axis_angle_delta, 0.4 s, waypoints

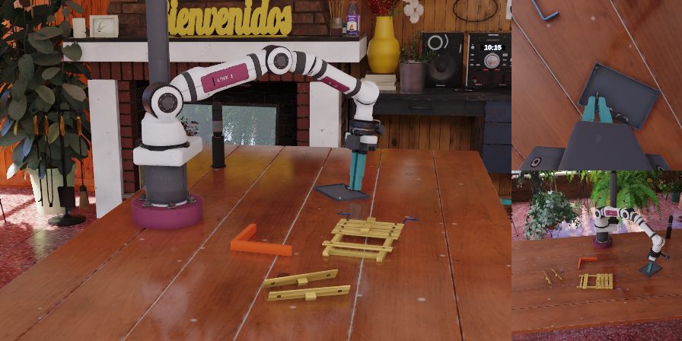R 434 283 29, -9 -12 -99, -79 62 0, 6. Camera 556 -1611 514, -20 95 -23, 98 20 -1

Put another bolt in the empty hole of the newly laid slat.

position: -0.6 -6.3 1.7; rotation: -0.22 0.26 0.94 30.6; gripper: 0.4
